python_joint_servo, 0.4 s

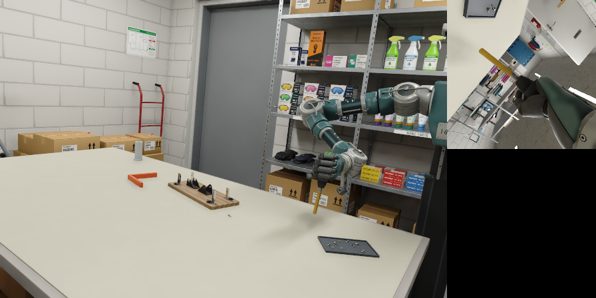R joints 38 74 -79 125 -43 -71 21, 512 -338 200, 64 -77 2, 77 64 -4, 0, tips 35 64 103, 20 38 67, 6 37 67, -9 33 63, -22 32 59. Torso joints 699. Base. Camera 1483 64 420, -79 -58 -18, -60 79 9
arm.servo_j([0.672, 1.288, -1.387, 2.173, -0.753, -1.246, 0.372])
arm.gripper.move(0.000)
arm.move_thumb(0.035, 0.064, 0.103)
arm.move_index(0.020, 0.038, 0.067)
arm.move_middle(0.006, 0.037, 0.067)
arm.move_ring(-0.009, 0.033, 0.063)
arm.move_little(-0.022, 0.032, 0.059)
torso.move(0.699)
base.move(0.000, 0.000, 0.000)

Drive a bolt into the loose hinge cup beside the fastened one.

arm.servo_j([0.719, 1.195, -1.433, 2.232, -0.728, -1.129, 0.253])
arm.move_thumb(0.034, 0.065, 0.102)
arm.move_index(0.021, 0.047, 0.056)
arm.move_middle(0.005, 0.044, 0.061)
arm.move_ring(-0.011, 0.043, 0.054)
arm.move_little(-0.022, 0.040, 0.048)
torso.move(0.700)
